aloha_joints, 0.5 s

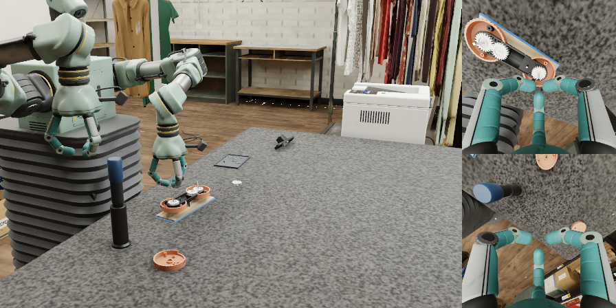R joints 131 63 -115 92 -117 127 -118, 450 -437 270, 0 0 -100, 17 -99 0, 25, tips 0 -21 133, 18 10 133, -18 10 132. L joints 102 -7 -107 78 -103 90 19, 472 -116 89, 2 3 -100, 81 -59 0, 13, tips 0 15 132, 13 -7 132, -13 -8 133. Torso joints 266. Base. Camera 1103 -1154 555, -38 88 -30, 92 40 0
[1.776, -0.125, -1.876, 1.370, -1.794, 1.568, 0.336, 0.09, 0.000, 0.015, 0.132, 0.013, -0.007, 0.132, -0.013, -0.008, 0.133, 2.286, 1.104, -2.009, 1.609, -2.044, 2.209, -2.058, 0.18, 0.000, -0.021, 0.133, 0.018, 0.010, 0.133, -0.018, 0.010, 0.132, 0.266, 0.000, 0.000, 0.000]

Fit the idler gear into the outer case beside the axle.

[1.791, -0.124, -1.870, 1.366, -1.784, 1.581, 0.324, 0.11, 0.000, 0.017, 0.132, 0.015, -0.009, 0.133, -0.015, -0.009, 0.133, 2.286, 1.104, -2.009, 1.608, -2.044, 2.209, -2.058, 0.18, 0.000, -0.020, 0.133, 0.018, 0.010, 0.133, -0.018, 0.010, 0.132, 0.266, 0.000, 0.000, 0.000]
